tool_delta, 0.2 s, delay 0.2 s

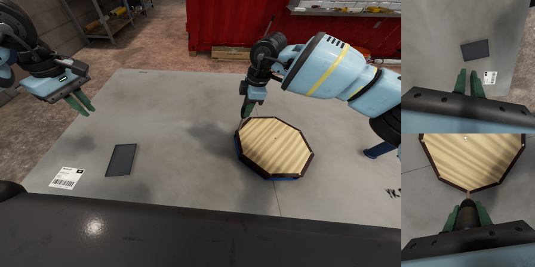R 175 362 377, 1 100 1, -9 1 -100, 36. L -341 283 293, 0 100 0, -36 0 -93, 12. Base. Head 5 54. Camera 539, 0 81 59, 100 0 0

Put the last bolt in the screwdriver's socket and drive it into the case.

R500500505500500500464 L500500500 B500500500
